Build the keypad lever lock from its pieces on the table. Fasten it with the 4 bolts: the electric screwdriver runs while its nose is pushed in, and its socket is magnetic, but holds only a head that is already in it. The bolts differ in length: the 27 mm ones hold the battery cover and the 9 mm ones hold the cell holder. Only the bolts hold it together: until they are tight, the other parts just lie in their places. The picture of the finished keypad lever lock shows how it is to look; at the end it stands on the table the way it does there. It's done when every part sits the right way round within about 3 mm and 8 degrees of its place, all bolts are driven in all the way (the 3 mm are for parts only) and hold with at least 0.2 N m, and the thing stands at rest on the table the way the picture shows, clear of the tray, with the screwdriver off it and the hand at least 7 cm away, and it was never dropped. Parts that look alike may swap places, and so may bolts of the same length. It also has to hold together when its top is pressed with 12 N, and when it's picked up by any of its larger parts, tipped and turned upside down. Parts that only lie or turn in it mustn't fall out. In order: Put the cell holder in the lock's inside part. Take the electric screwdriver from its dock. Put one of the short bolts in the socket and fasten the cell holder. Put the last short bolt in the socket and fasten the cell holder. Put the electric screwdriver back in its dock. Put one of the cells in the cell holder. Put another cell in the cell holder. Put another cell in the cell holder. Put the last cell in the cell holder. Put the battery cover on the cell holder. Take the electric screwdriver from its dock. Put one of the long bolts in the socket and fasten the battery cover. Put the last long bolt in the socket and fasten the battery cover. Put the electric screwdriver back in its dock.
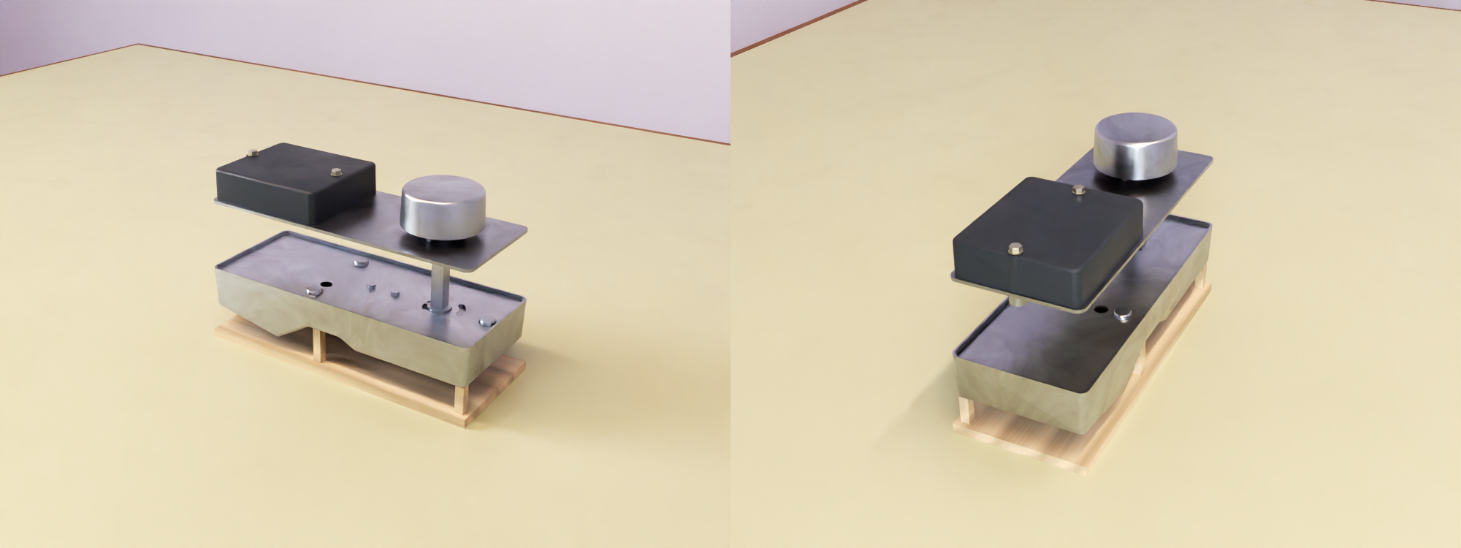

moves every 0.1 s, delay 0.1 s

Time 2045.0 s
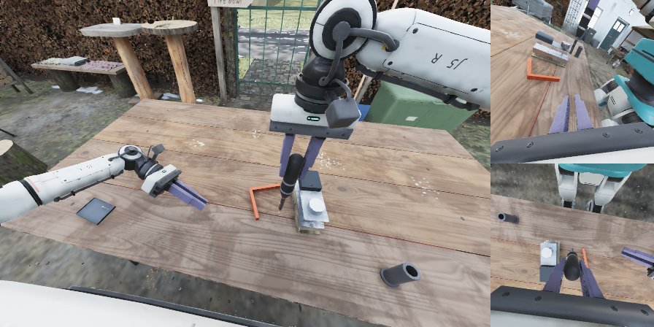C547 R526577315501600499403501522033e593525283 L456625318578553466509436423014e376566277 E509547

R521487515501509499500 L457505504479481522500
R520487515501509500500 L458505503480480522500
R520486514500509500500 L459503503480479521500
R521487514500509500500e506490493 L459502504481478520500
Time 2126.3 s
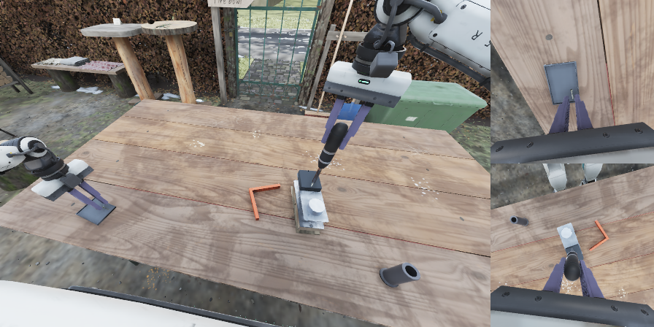C547 R552575335501600499417501555033e599531280 L365643329520598493534500594014e365551265 E509547

hold
hold
hold
hold
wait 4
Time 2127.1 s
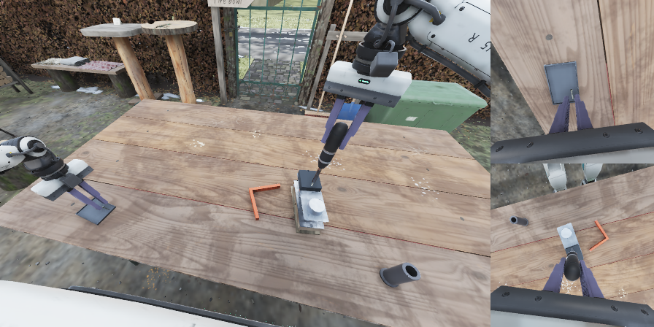C547 R552574335501600499417501555033e599531280 L364643329520598493534500594014e365550265 E509547

hold
hold
hold
hold
hold
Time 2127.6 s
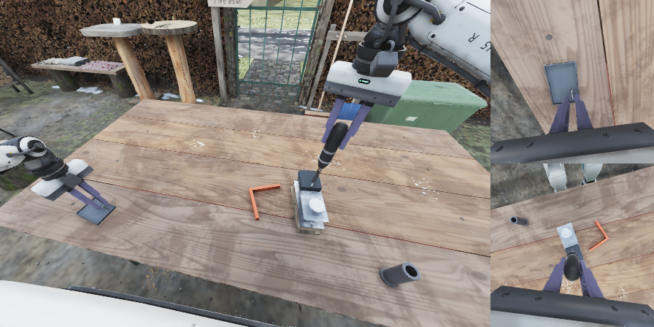C547 R552574335501600499417501555033e599531280 L365643329520598493534500594014e365550265 E509547

hold
hold
hold
hold
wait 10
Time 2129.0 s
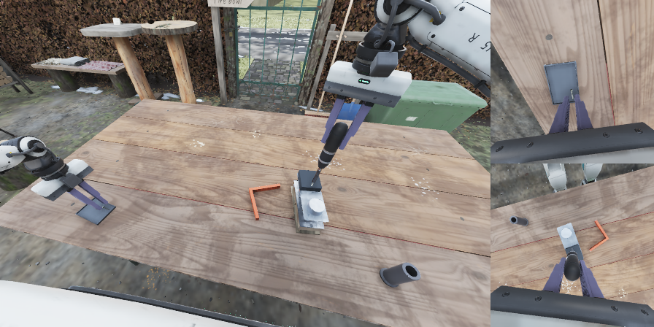C547 R552574335501600499417501555033e599531280 L364643329520598493534500594014e365550265 E509547

hold
hold
hold
hold
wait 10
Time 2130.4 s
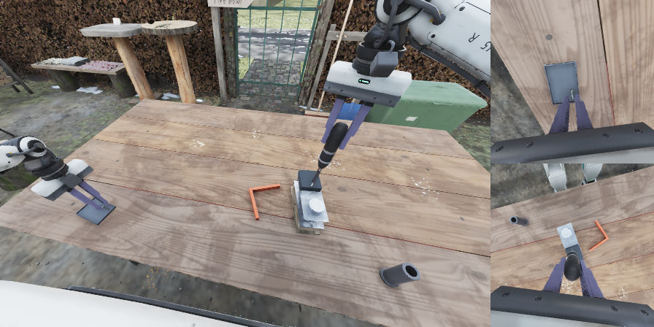C547 R552574335501600499417501555033e599531280 L364643329520598493534500594014e365550265 E509547

hold
hold
hold
hold
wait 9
